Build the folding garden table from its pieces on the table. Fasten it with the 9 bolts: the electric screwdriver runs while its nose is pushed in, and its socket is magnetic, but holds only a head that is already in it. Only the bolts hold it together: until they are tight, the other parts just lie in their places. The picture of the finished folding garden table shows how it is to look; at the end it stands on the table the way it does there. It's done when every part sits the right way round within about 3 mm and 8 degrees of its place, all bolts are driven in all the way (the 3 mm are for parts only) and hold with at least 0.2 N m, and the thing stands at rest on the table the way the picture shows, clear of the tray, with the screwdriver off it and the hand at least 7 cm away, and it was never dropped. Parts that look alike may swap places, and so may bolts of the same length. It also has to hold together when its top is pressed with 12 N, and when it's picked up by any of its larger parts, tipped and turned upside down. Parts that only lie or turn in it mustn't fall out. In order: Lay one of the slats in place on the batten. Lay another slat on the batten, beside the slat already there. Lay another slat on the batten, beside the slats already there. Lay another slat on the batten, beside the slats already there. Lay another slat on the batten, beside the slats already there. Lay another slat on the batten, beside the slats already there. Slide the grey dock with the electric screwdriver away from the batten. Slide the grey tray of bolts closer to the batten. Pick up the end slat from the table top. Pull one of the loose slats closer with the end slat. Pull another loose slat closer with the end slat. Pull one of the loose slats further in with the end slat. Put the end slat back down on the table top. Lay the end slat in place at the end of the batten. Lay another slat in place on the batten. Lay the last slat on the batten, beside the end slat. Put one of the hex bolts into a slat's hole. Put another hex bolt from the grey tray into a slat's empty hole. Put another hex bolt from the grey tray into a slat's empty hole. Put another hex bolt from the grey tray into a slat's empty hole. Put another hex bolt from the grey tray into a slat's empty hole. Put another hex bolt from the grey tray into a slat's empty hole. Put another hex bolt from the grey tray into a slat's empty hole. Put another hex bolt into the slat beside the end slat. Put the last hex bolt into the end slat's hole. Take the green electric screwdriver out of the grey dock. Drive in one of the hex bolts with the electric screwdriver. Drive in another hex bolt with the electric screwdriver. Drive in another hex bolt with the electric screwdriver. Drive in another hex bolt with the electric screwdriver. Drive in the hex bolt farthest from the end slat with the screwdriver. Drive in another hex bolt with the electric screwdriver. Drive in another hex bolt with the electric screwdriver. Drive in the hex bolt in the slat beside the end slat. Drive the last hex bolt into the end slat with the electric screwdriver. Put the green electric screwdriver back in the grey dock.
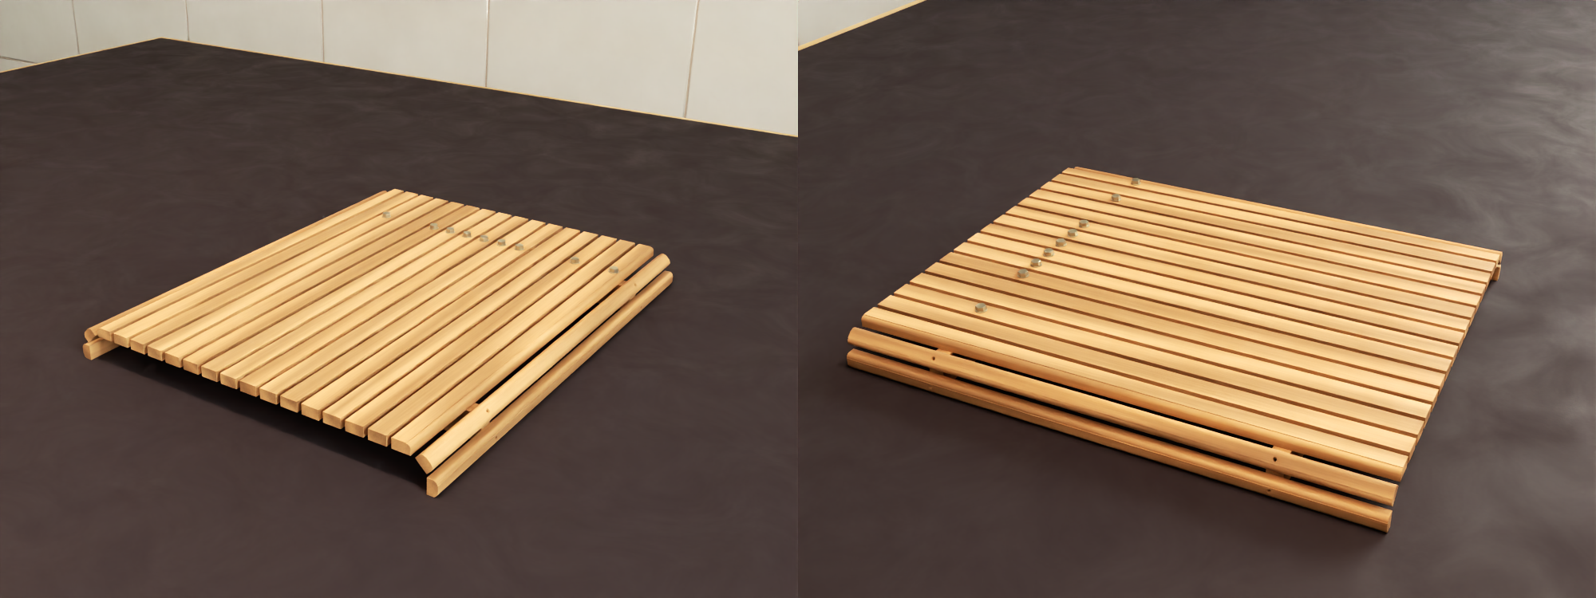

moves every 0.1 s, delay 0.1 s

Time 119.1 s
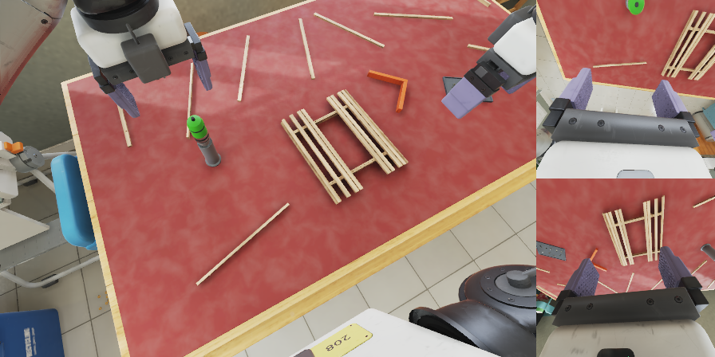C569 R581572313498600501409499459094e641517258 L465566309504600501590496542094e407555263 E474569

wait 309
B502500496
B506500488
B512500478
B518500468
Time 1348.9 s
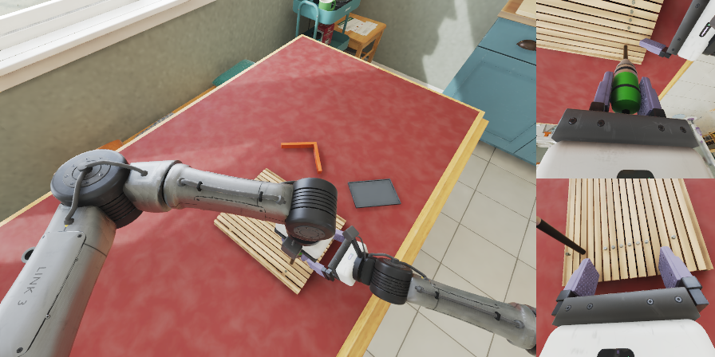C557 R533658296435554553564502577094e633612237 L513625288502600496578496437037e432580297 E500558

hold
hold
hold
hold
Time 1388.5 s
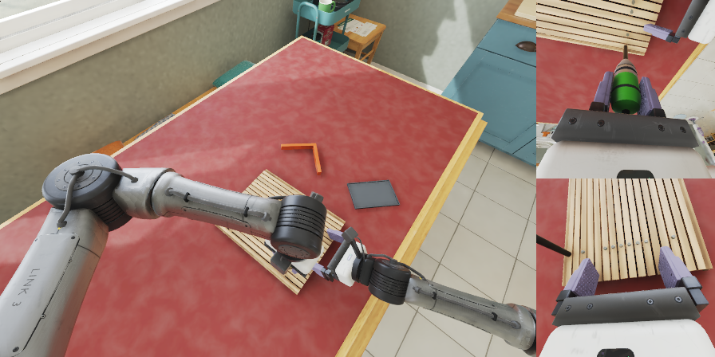C557 R533660296435554553564502577094e633613236 L509627282503600497577496437037e428582296 E500558

hold
hold
hold
hold
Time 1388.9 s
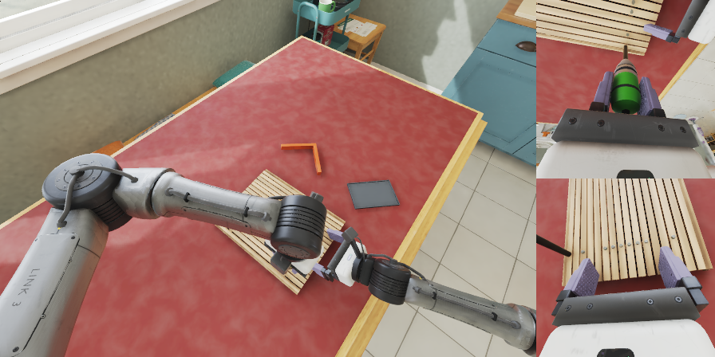C557 R533660296435554553564502577094e633613236 L509627282503600497577496437037e428582296 E500558

hold
hold
hold
hold
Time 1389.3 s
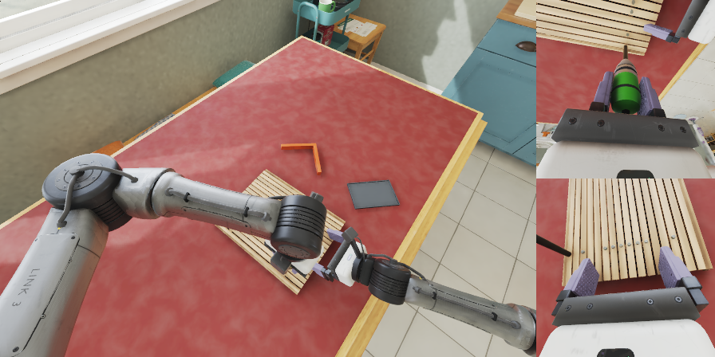C557 R533660296435554553564502577094e633613236 L509627282503600497578496437037e428582296 E500558

hold
hold
hold
hold
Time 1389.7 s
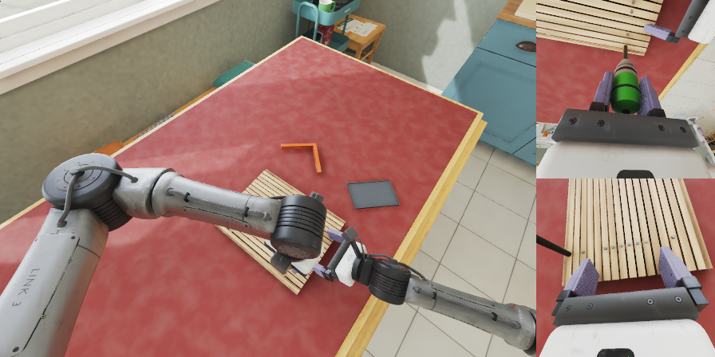C557 R533660296435554553564502577094e633613236 L509627282503600497577496437037e428582296 E500558

hold
hold
hold
hold
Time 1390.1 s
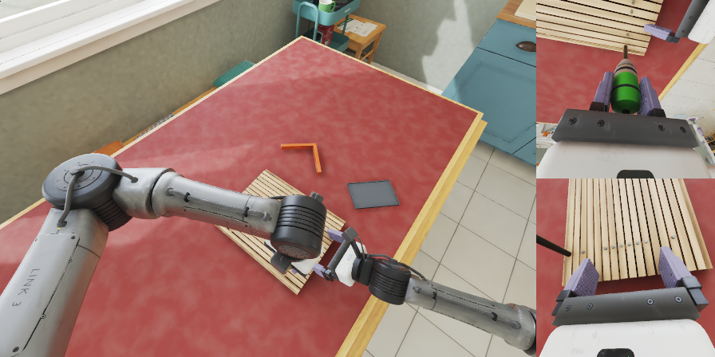C557 R533660296435554553564502577094e633613236 L509627282503600497577496437037e428582296 E500558

hold
hold
hold
hold
